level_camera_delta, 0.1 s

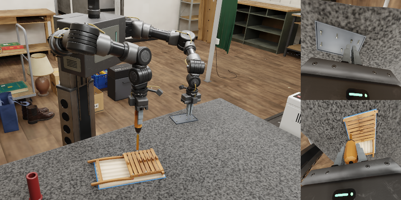R -20 616 1050, 0 100 0, 30 0 -95, 31. L 274 793 1465, 0 100 0, 90 0 44, 6. Base. Camera 829, 2 44 90, 100 -5 0

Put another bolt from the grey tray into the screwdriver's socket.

R500499500500500500469 L500500500500500500502 B500500500
